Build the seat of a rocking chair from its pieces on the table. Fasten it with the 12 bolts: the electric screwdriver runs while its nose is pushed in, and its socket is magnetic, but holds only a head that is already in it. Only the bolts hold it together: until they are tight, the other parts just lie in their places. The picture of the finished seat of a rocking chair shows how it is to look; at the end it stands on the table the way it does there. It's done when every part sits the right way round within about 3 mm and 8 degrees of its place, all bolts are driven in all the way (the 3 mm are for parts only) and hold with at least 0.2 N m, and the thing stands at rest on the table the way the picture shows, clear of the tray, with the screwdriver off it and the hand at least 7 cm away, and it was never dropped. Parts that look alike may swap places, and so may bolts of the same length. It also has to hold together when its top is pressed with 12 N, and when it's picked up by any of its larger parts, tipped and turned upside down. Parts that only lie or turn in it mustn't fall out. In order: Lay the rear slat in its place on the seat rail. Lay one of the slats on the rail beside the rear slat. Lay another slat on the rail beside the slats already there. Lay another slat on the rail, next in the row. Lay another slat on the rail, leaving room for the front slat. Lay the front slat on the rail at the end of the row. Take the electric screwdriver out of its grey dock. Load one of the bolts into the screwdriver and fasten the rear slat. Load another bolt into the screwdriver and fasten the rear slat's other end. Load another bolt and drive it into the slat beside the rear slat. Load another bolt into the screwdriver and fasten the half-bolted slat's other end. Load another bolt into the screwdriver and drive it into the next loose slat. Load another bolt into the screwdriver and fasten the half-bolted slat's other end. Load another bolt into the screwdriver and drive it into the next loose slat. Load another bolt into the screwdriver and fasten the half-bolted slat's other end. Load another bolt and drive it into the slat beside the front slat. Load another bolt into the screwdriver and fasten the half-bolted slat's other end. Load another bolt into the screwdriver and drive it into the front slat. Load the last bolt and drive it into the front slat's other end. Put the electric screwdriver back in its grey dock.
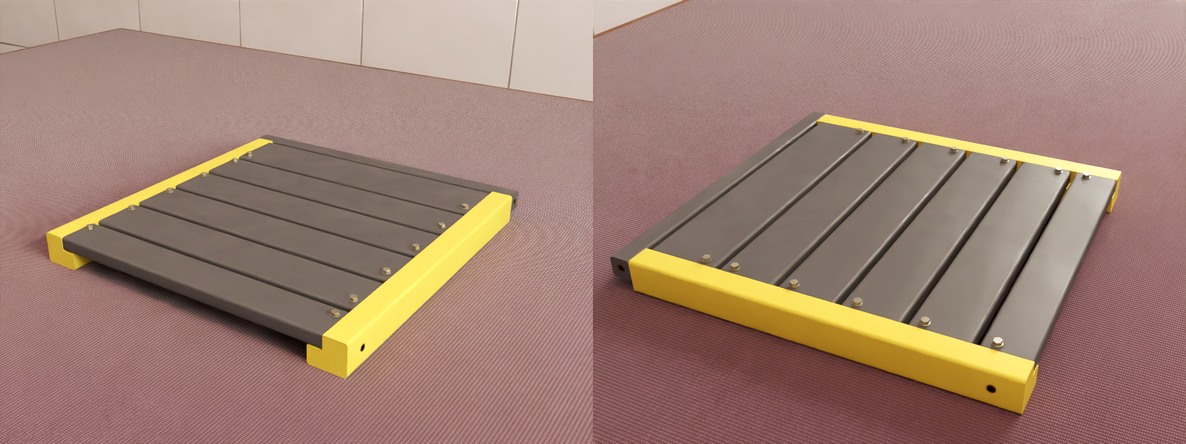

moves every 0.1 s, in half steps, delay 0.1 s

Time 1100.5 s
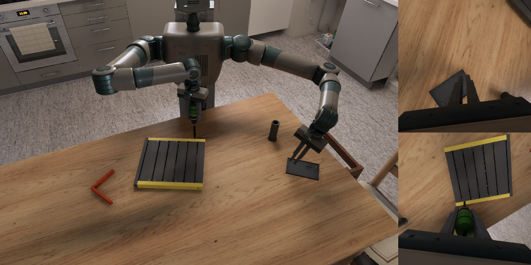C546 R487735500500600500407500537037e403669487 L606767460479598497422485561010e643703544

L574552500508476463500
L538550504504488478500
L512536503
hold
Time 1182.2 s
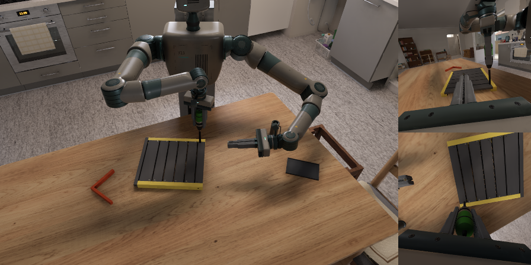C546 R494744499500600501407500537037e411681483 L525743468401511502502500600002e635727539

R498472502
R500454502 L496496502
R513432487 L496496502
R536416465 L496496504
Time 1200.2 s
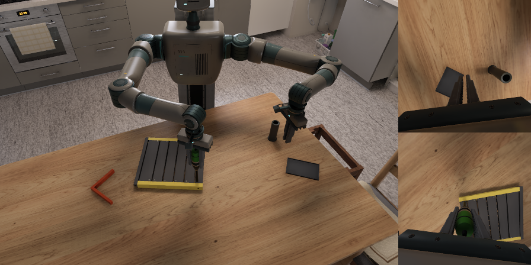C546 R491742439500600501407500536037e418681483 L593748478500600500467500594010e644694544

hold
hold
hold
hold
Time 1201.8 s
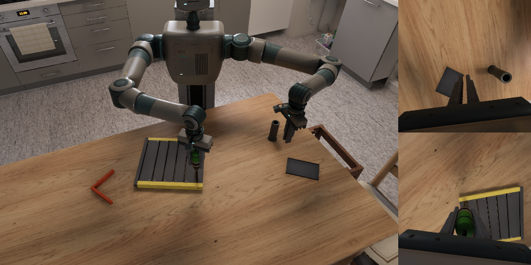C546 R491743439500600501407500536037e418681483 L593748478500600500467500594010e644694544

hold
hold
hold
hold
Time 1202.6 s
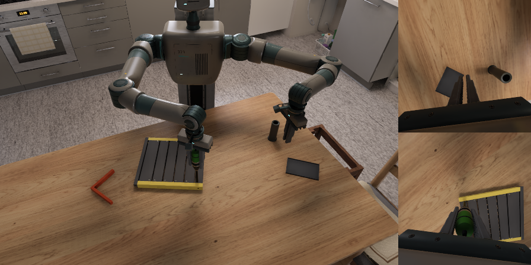C546 R491743439500600501407500536037e418681483 L593748478500600500467500594010e644694544

hold
hold
hold
hold
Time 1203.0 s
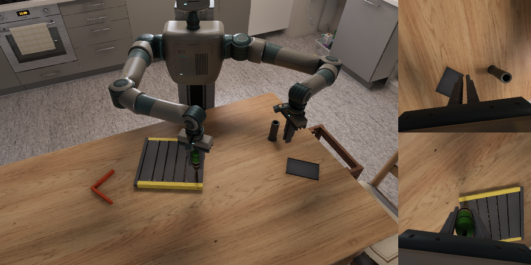C546 R491743439500600501407500536037e418681483 L593748478500600500467500594010e644694544

hold
R498510502
hold
hold
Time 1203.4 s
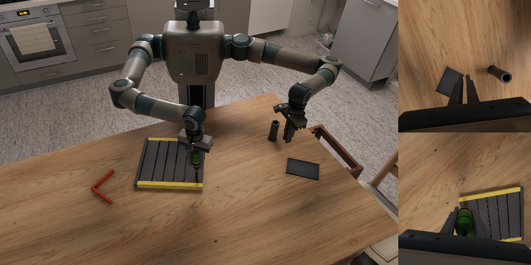C546 R491744439500600501407500536037e418681483 L593748478500600500467500594010e644694544

hold
hold
hold
hold
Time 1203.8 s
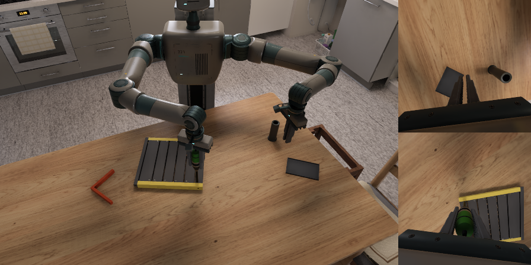C546 R491744439500600501407500536037e418681483 L593748478500600500467500594010e644694544

hold
hold
hold
hold
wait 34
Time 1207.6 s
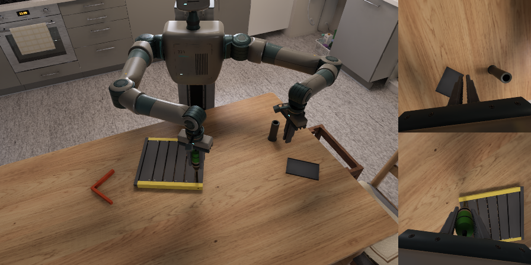C546 R491744439500600501407500536037e418681483 L593748478500600500467500594010e644694544

hold
hold
hold
hold
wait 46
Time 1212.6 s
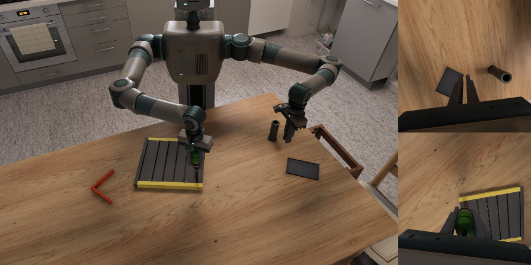C546 R491744439500600501407500536037e418681483 L593748478500600500467500594010e644694544

hold
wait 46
R496504504
R496494504
R496484504
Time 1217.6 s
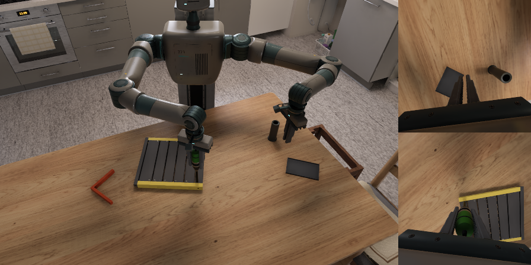C546 R491743439501600501407500536037e418681483 L593748478500600500467500594010e644694544

R496476504
R496458502
R498428502
R502422502
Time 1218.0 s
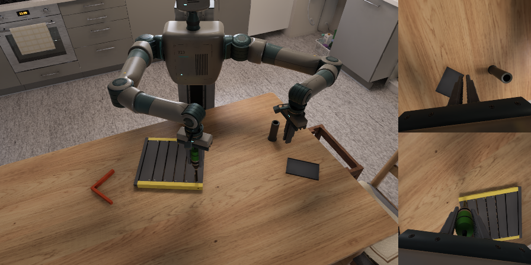C546 R491737438500600501407500537037e418678483 L593748478500600501467500594010e644694544

R502434504
R502456504
hold
hold
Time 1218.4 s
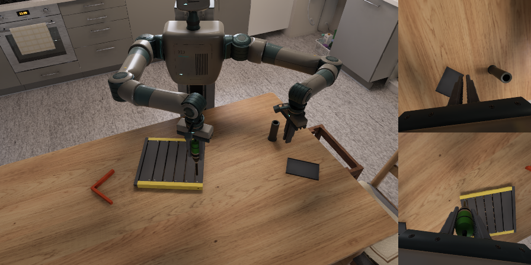C546 R491729439500600501407500536037e419673483 L593748478500600500467500594010e644694544

R498494502
hold
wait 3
B500499506
B500498516
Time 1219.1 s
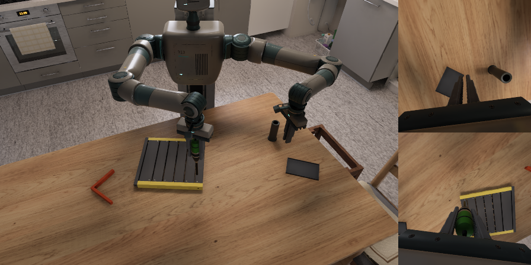C546 R491729439500600501407500536037e420673483 L594748478500600500467500594010e644694545

B500497527
B500496537
B500495546
B500494555
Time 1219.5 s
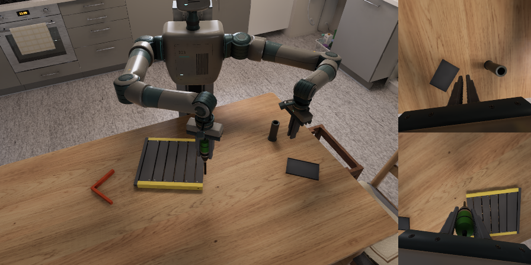C546 R506729440500600501404500527037e432673477 L604748489500600501458500591010e648694563

B500493563
B500493569
B500492573
B500492576
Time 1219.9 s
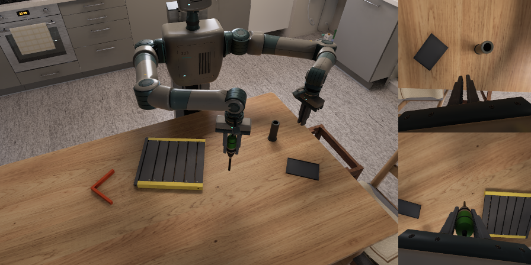C546 R535729447500600501400500508037e457673468 L621748514500600501441500581010e650694597

B500492578
B500492577
B500491575
B500492572
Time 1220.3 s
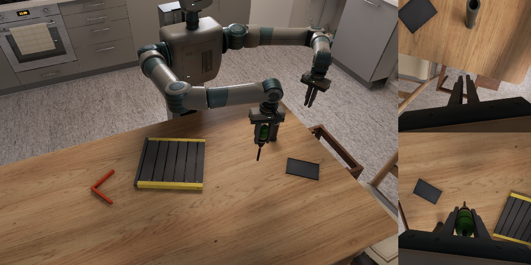C546 R567729463500600501401500484037e486673465 L635748548500600500424500565010e644694636

B500493567
B500494560
B500494552
B500495543
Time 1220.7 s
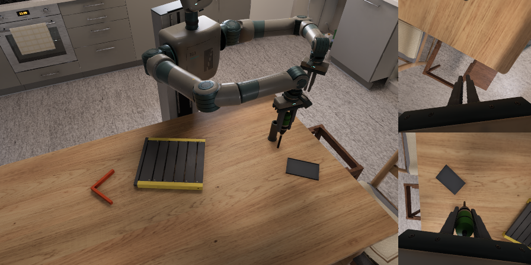C546 R590729481499600501406500465037e509673467 L641748579500600500413500548010e633694665

B500496533
B500498523
B500499512
hold
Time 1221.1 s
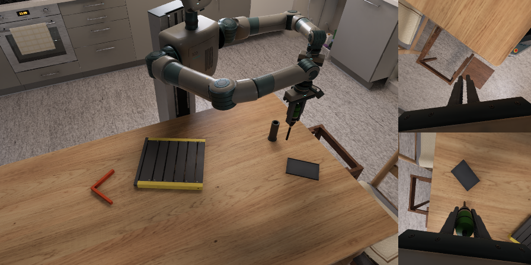C546 R600729491500600501410500457037e518673469 L641748593500600500408500540010e627694676

hold
hold
hold
hold
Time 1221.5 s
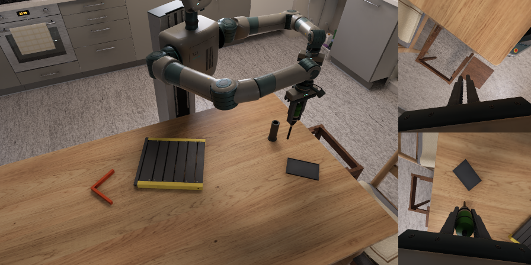C546 R600729492500600501410500457037e518673469 L641748593500600501408500540010e627694675

hold
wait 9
R490486510
R484474522
R473454540
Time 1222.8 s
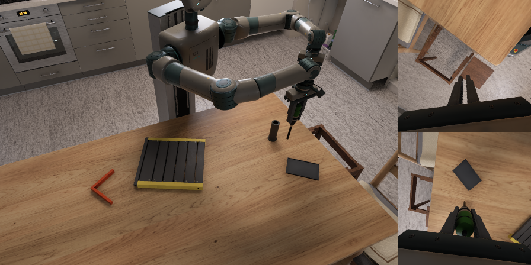C546 R599728492500600501410500457037e518672469 L641748593500600501408500540010e627694675

R464438555
R455428564500500500500
R452426566
R454442565500500500500
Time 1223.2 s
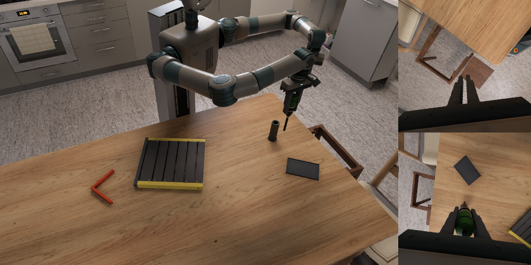C546 R594718501500600500410500457037e516665469 L641748593500600500408500540010e627694675

R459466561
R469496546
R484520525
R493522508
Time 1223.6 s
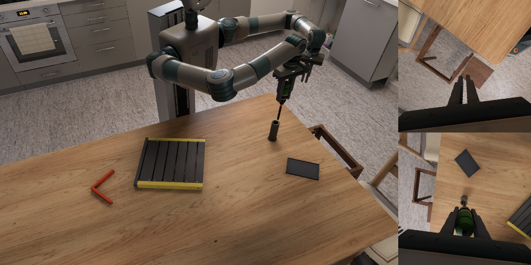C546 R588714511500600500410500457037e515664469 L641748593500600500408500540010e627694675

R497514502500500500500
hold
hold
hold
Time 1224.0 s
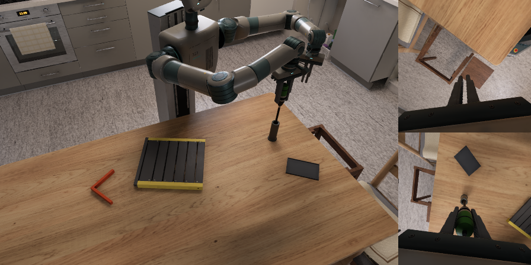C546 R588717511500600500410500457037e515665469 L641748593500600501408500540010e627694675

R497496500
hold
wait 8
R497502500
R497516502
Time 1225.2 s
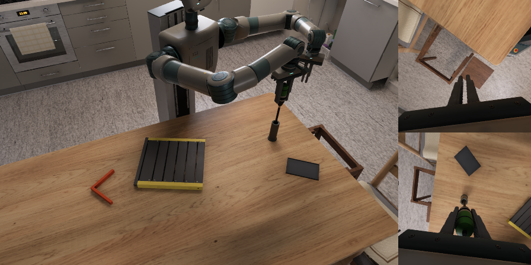C546 R588717511500600500410500457037e515665469 L641748593500600501408500540010e627694675

R497536502
R498560501
R497578500
R496588501
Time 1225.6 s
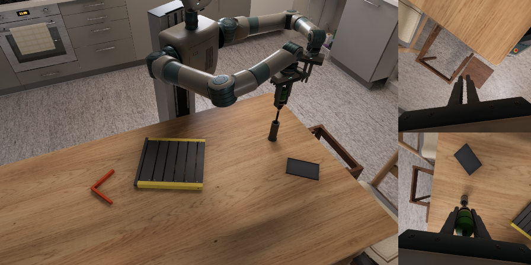C546 R588726512500600500410500457037e516671468 L641748593500600500408500540010e627694675

R494588502
R494582502
R493568500
R496546501
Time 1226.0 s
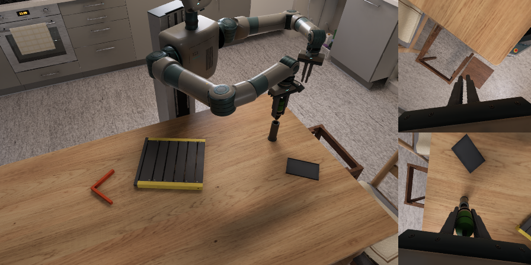C546 R587741512500600500410500457037e516680466 L641748593500600500408500540010e627694675

R496528501
R497516502
R498512504
R498512501
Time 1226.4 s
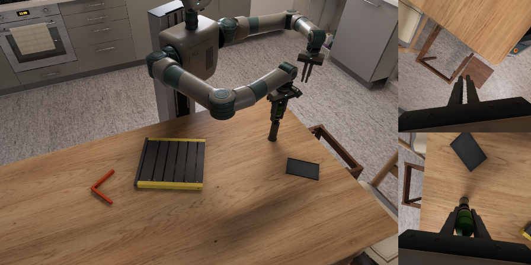C546 R587746512500600500410500457037e516683466 L641748593500600500408500540010e627694675

R498510501
hold
R494500499
hold
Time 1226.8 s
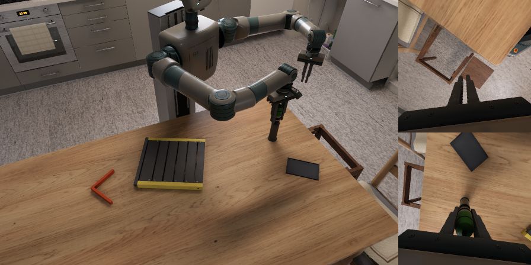C546 R588748512501600500410500457037e516684466 L641748593500600500408500540010e627694675

hold
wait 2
R494500499500500500533
hold
hold
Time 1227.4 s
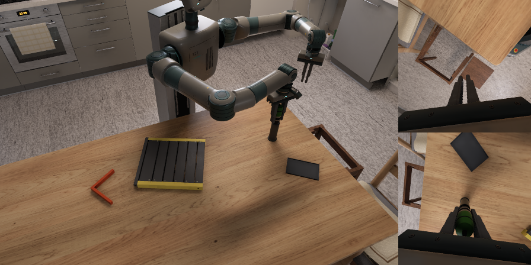C546 R588748512501600500410501457054e515684465 L641748593500600500408500540010e627694675

hold
R497494500
R497472500
R497444500
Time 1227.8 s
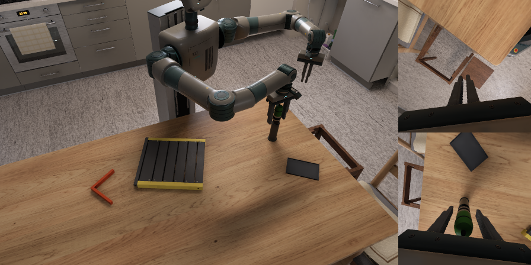C546 R587748512501600500410501457070e515683466 L641748593500600500408500540010e627694675

R498414501500500500500
R497394502
R497380502
R498382501
